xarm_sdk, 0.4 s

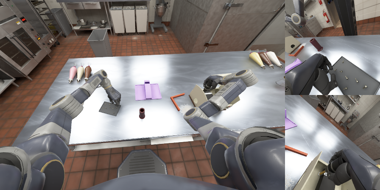R 525 -510 148, 3 -1 -100, 100 0 3, 26, tips 15 28 123, 24 68 125, 6 71 124, -10 43 56, -21 42 51. L 504 183 31, -15 9 -98, 62 78 -2, 5, tips 17 -32 106, 18 -61 108, 6 -43 74, -10 -41 66, -21 -39 59. Base. Camera 108 -6 672, 59 -4 -80, -7 -100 0
right.set_servo_cartesian([524.9, -509.6, 147.9, 178.3, 0.6, 90.1])
right.set_gripper_position(231)
right.move_thumb(14.7, 28.2, 123.4)
right.move_index(23.7, 67.9, 125.0)
right.move_middle(5.6, 70.8, 124.5)
right.move_ring(-9.9, 43.1, 55.6)
right.move_little(-21.5, 41.5, 51.0)
left.set_servo_cartesian([504.5, 182.5, 30.6, -178.7, -10.3, 141.2])
left.set_gripper_position(44)
left.move_thumb(17.3, -32.5, 106.2)
left.move_index(17.9, -61.4, 108.0)
left.move_middle(6.4, -43.4, 74.5)
left.move_ring(-9.9, -40.5, 65.6)
left.move_little(-21.2, -38.9, 59.4)
base.move(0.0, 0.0, 0.0)

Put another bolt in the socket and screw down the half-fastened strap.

right.set_servo_cartesian([528.5, -507.6, 146.0, 178.4, 0.5, 90.2])
right.set_gripper_position(103)
right.move_thumb(17.6, 58.2, 111.4)
right.move_index(21.8, 55.1, 121.2)
right.move_middle(5.4, 52.9, 116.9)
right.move_ring(-10.8, 42.7, 56.0)
right.move_little(-20.9, 40.8, 51.3)
left.set_servo_cartesian([504.5, 182.4, 30.7, -178.7, -10.4, 141.2])
left.set_gripper_position(42)
left.move_thumb(17.3, -32.3, 106.2)
left.move_index(17.5, -61.5, 108.0)
left.move_middle(6.4, -43.7, 73.7)
left.move_little(-21.1, -38.9, 59.5)
